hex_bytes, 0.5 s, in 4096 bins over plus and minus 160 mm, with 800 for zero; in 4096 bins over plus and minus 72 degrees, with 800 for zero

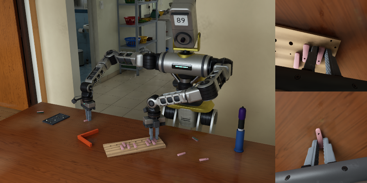R -326 817 1844, 0 100 0, -57 0 82, 12. L 72 802 1541, -1 100 0, 96 1 28, 20. Base. Camera 829, -1 33 94, 100 2 0

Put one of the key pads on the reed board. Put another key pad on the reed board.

8097E37378017FF7F1E977E18077267FE8007F3D1A800800800
